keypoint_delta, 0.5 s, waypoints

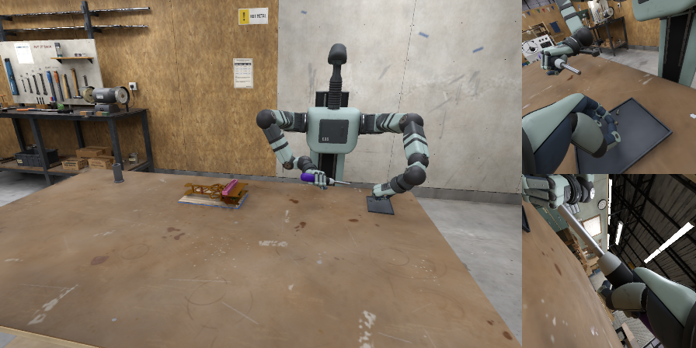R 238 453 1041, 0 69 -72, 28 -69 -66, 0, tips 29 53 87, 16 31 59, 4 30 58, -8 27 54. L 491 499 1064, 19 87 46, 94 -3 -34, 0, tips 14 -33 90, 16 -43 92, 6 -37 53, -8 -37 47. Base. Camera 526, 0 34 94, 100 0 0

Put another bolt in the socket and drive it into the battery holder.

R512505500499499500498499500t499502499i501508489m500508489r499510493 L503504492492486528490489519t503488493i503513490m500500500r500500500 B500500500
